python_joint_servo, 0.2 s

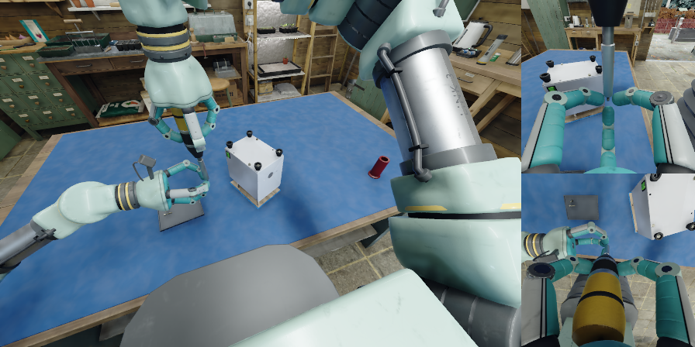R joints 123 14 -91 96 -96 113 -21, 418 2 354, 4 1 -100, -39 -92 -3, 30, tips 0 -31 134, 21 9 133, -13 9 131. L joints 57 49 -65 122 -74 32 -111, 424 5 224, 8 -98 -19, -85 -17 49, 14, tips 0 15 133, 13 -7 133, -13 -7 132. Torso joints 297. Base. Head -19 47. Camera 102 -24 572, 65 -22 -73, -32 -95 0
right.servo_j([2.153, 0.238, -1.592, 1.670, -1.680, 1.970, -0.373])
right.gripper.move(0.030)
right.move_thumb(0.000, -0.031, 0.134)
right.move_index(0.021, 0.009, 0.133)
right.move_middle(-0.013, 0.009, 0.131)
left.servo_j([1.000, 0.863, -1.139, 2.132, -1.297, 0.558, -1.930])
left.gripper.move(0.014)
left.move_thumb(0.000, 0.015, 0.133)
left.move_index(0.013, -0.007, 0.133)
left.move_middle(-0.013, -0.007, 0.132)
torso.move(0.297)
base.move(0.000, 0.000, 0.000)
head.move(-0.328, 0.814)

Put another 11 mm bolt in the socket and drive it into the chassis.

right.servo_j([2.162, 0.238, -1.591, 1.662, -1.676, 1.978, -0.383])
right.gripper.move(0.016)
right.move_thumb(0.000, -0.014, 0.126)
right.move_index(0.001, -0.005, 0.116)
right.move_middle(0.001, -0.001, 0.118)
left.servo_j([1.000, 0.862, -1.140, 2.133, -1.297, 0.557, -1.930])
head.move(-0.325, 0.814)
